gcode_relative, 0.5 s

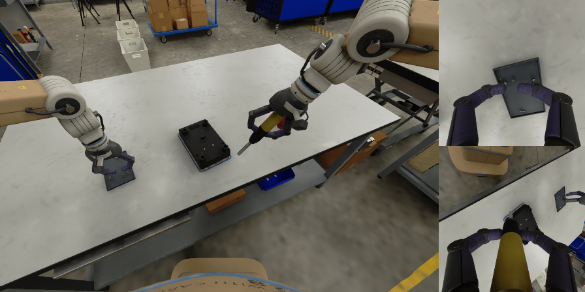R 451 -110 210, 3 47 -88, 5 88 47, 23, tips 0 -22 130, 0 18 131. L 429 347 39, -1 0 -100, -33 94 1, 17, tips 0 17 130, 0 -16 131. Base. Head 0 50. Camera 102 1 574, 64 0 -77, 0 -100 0

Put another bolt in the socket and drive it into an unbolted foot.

T1 G91 G1 X-16.6 Y42.4 Z-14.7 A25.0 B-1.7 C-7.9 S8.3
T2 G91 G1 X-0.6 Y0.4 Z-7.8 A0.0 B0.0 C0.0 S16.4
